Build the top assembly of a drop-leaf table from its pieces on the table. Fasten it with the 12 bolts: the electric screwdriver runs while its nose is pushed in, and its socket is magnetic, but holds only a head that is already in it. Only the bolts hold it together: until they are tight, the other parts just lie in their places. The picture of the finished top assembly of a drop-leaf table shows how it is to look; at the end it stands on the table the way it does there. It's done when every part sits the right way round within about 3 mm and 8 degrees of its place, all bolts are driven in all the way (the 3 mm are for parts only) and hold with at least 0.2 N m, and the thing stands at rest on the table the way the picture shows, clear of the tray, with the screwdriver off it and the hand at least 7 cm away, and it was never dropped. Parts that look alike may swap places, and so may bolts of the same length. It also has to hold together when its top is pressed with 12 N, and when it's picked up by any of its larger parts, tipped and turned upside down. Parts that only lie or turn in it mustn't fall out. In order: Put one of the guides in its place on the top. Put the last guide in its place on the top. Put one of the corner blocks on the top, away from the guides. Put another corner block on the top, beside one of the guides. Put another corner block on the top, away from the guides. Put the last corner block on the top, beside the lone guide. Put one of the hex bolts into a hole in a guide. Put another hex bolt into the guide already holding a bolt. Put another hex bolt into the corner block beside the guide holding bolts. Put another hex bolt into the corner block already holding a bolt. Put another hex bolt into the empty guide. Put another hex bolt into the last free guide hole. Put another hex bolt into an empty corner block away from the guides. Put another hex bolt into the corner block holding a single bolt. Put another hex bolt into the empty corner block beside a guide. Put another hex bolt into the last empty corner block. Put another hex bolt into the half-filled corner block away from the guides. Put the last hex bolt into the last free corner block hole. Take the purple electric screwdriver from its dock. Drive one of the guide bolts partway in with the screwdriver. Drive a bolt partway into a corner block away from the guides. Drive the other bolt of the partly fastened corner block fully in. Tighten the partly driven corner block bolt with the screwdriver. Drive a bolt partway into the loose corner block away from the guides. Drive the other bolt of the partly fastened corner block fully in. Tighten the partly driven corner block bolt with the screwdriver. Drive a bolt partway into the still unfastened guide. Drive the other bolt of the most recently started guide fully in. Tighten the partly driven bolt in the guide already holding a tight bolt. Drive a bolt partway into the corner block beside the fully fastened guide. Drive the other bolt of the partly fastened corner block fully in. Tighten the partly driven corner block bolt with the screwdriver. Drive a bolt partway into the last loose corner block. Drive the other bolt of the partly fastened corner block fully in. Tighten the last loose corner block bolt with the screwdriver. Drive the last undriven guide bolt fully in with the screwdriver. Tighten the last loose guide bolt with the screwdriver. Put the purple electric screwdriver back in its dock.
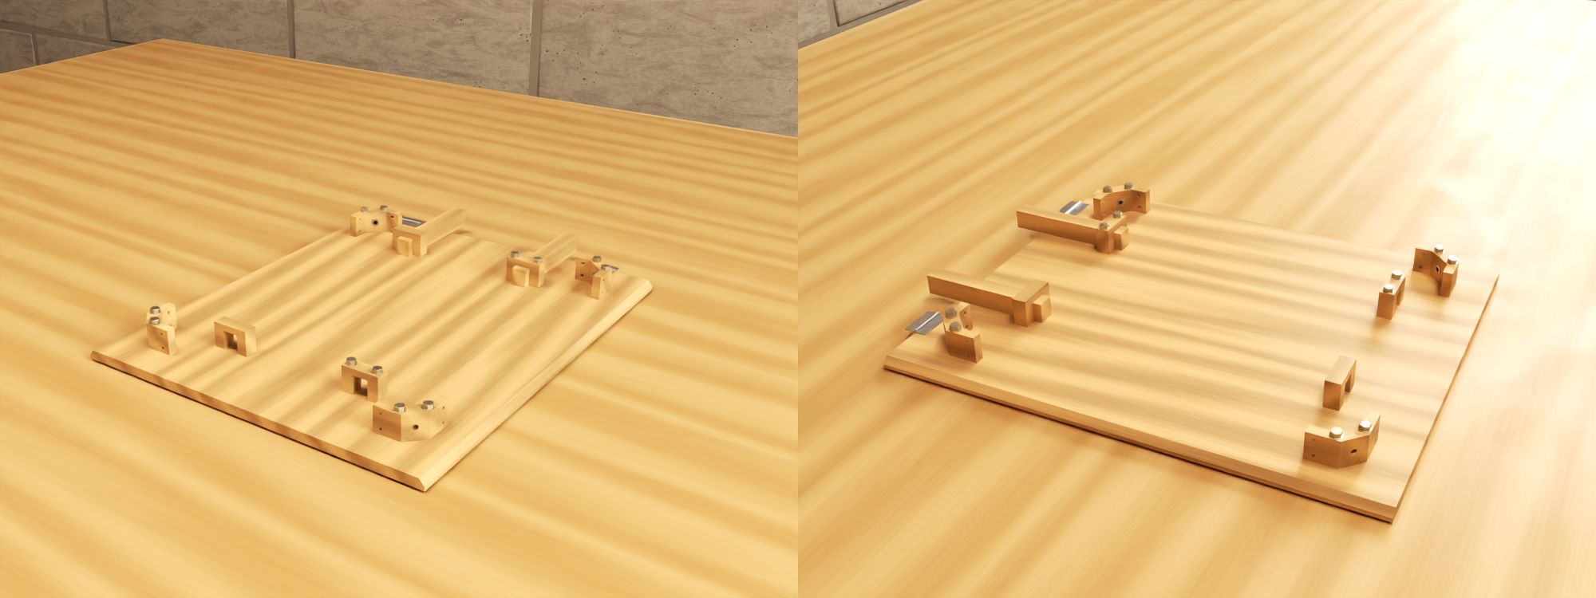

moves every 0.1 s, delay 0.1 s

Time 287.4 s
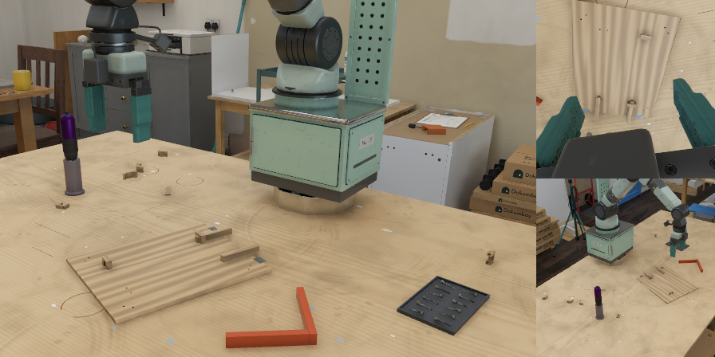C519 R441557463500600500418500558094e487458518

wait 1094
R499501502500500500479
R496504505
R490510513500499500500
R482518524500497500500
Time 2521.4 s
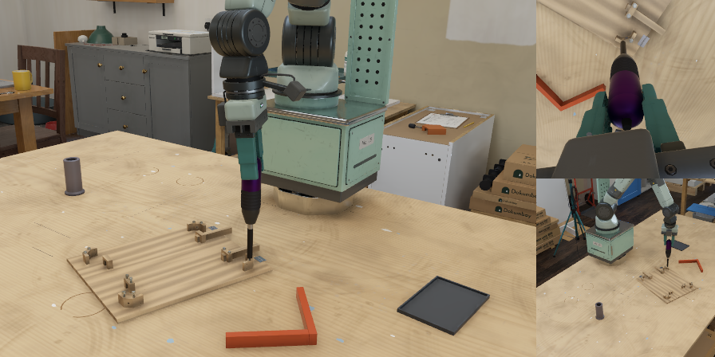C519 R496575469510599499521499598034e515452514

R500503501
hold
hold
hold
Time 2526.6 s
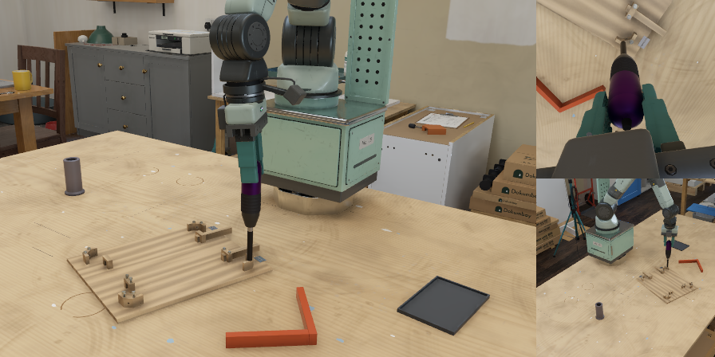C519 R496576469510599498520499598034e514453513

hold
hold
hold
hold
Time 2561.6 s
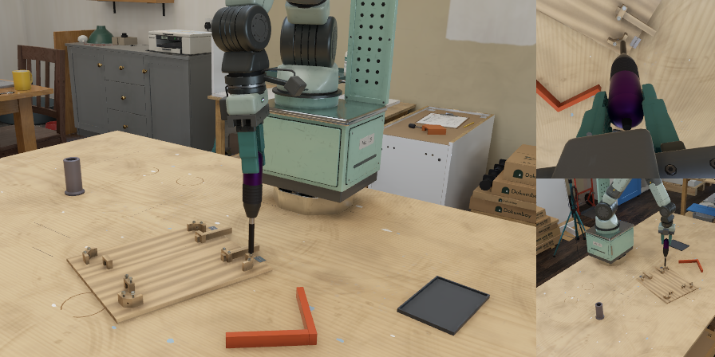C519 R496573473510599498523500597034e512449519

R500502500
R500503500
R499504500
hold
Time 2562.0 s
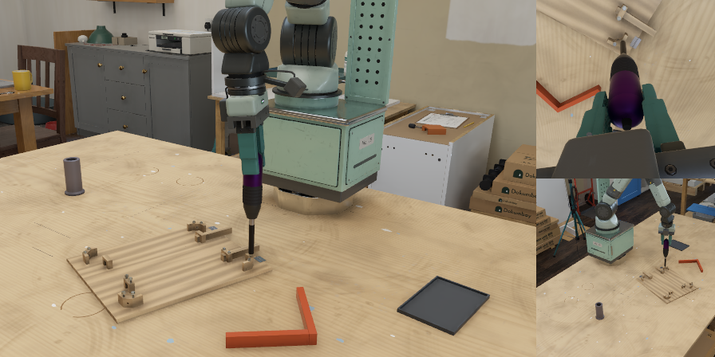C519 R496574473510599498523500597034e511450518

hold
hold
R500503500
hold
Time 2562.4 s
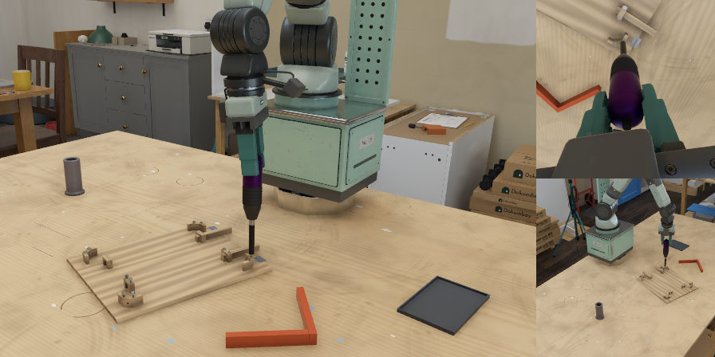C519 R496574473511599498523500597034e511450518

hold
R500503501
hold
hold
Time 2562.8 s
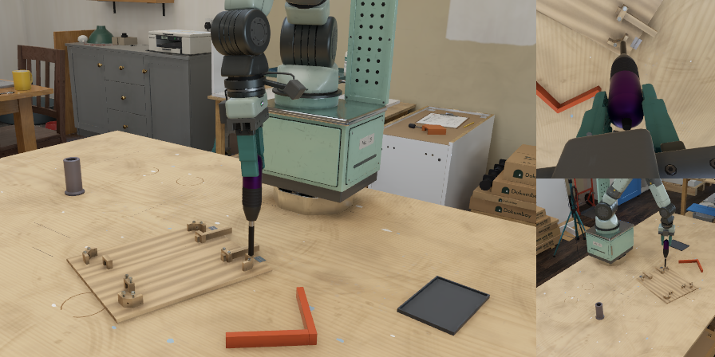C519 R496575473510599498523500597034e511450518

R501503500
hold
hold
R500503501
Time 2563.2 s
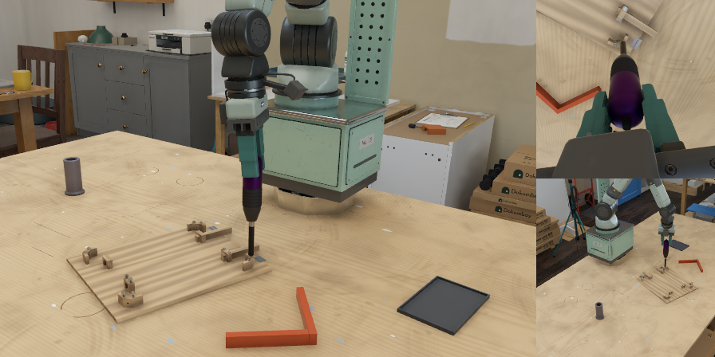C519 R496575473510599498523500597034e511450517

hold
hold
hold
hold
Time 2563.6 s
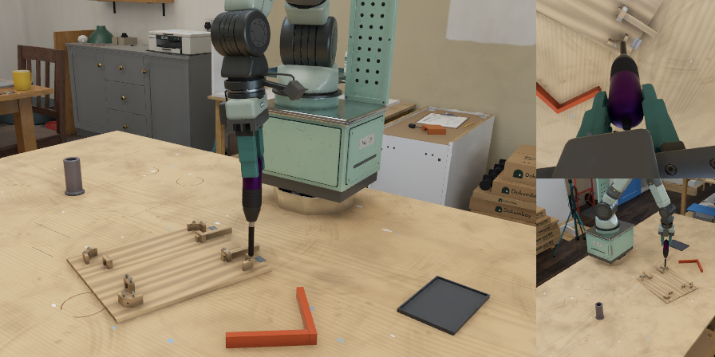C519 R496575473510599497523500597034e511450517

hold
hold
hold
hold
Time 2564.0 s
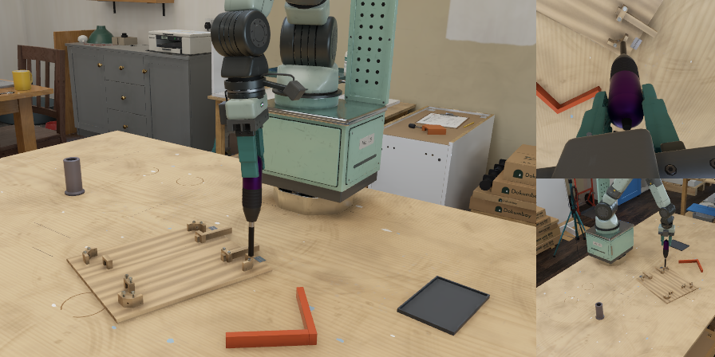C519 R496575473510599497523500597034e511450517

R500503500
hold
hold
R501503501
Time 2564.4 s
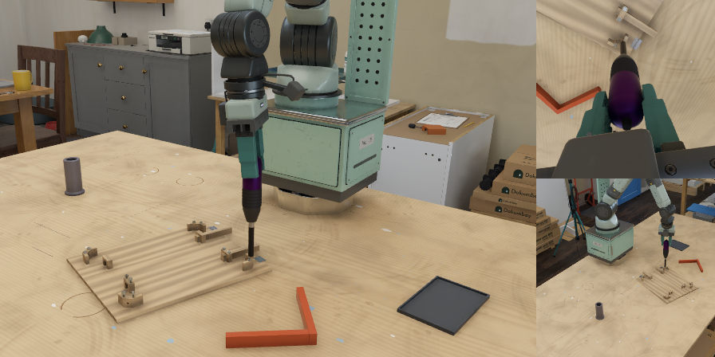C519 R496575473510599498523500597034e511450517

hold
hold
R500503500
R500504500
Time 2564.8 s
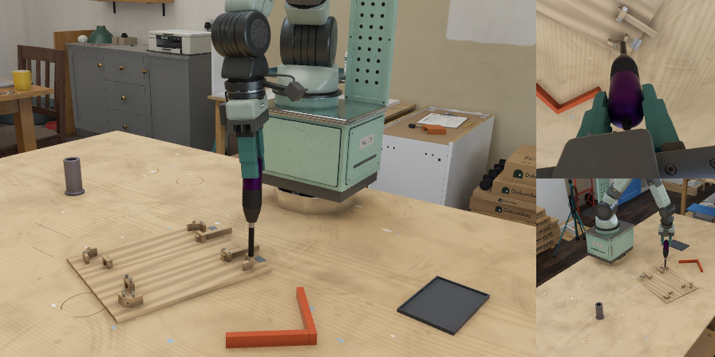C519 R496575473510599498523500597034e511450517

hold
hold
hold
hold
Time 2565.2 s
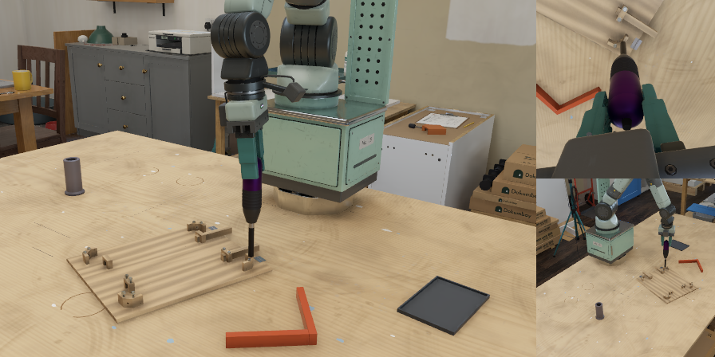C519 R496576473510599498523500597034e511451517

hold
hold
R501504501
hold
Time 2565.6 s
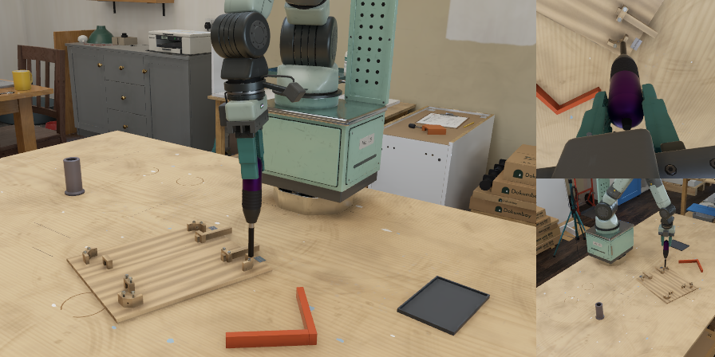C519 R496576473510599498523500597034e511451517

hold
hold
hold
R500503500
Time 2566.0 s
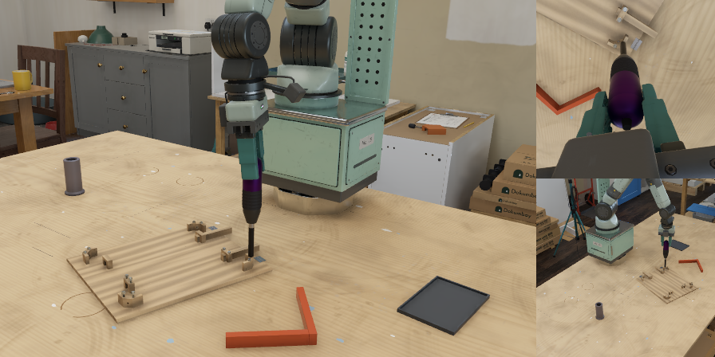C519 R496576473510599498523500597034e511451517

hold
hold
hold
hold
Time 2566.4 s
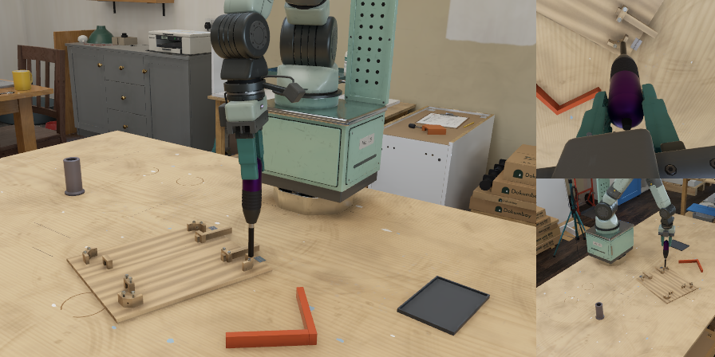C519 R496576473510599498523500597034e510451517

hold
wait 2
Re505502495
hold
hold
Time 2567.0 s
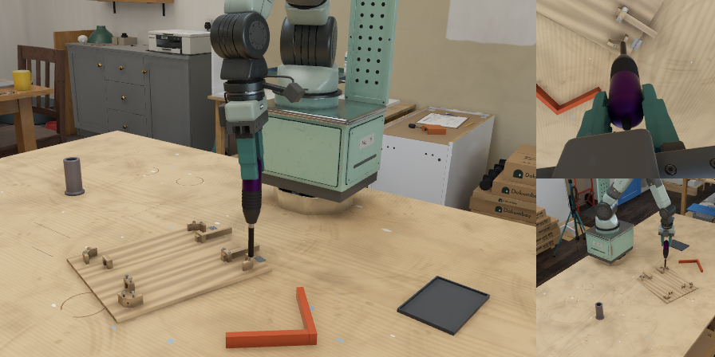C519 R496576473510599498523500597034e511451516

hold
hold
hold
hold
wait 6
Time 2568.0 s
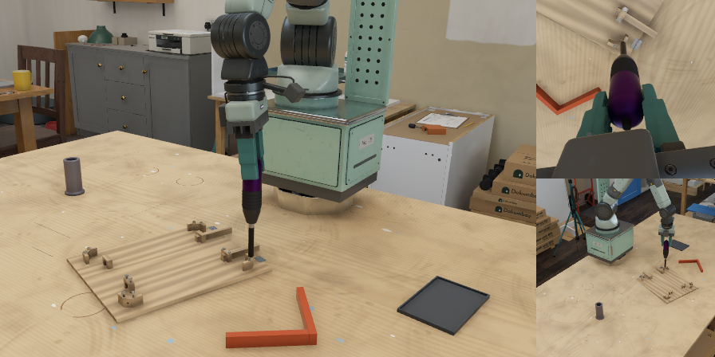C519 R496576473510599498523500597034e512451516

hold
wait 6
R500502500501500500500
R499499497503500500500
R499498494505500499500
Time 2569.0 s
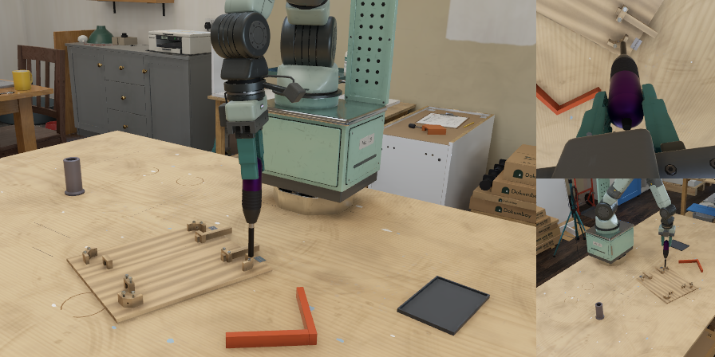C519 R496576473510599499523499597034e512451516

R498500491506500499500
R498502489508500499500
R497502487509500498500
R496502486509500498500
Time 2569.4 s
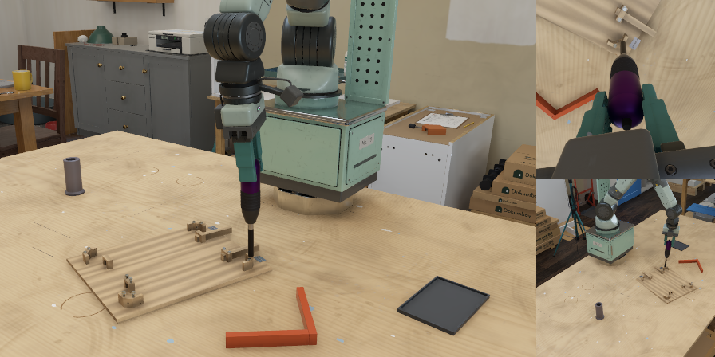C519 R495575469512599509523488597034e513454511

R496503485510500498500
R496503485510500498500
R497504485509500498500
R497504486509500498500
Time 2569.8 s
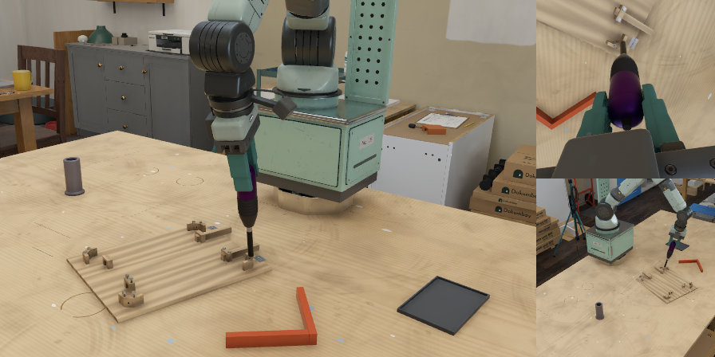C519 R493576463516596524522473594034e512462502

R497504486508500499500
R498503489507500499500
R498502491505500499500
R498500494503500499500
